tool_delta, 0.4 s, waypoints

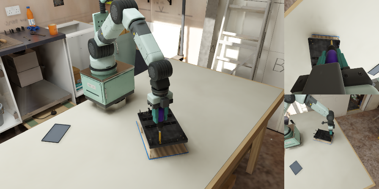R 57 619 873, 0 100 -1, -88 0 -47, 34. Camera 838, -2 50 87, 100 3 0

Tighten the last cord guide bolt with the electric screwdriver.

R500499499500500500466
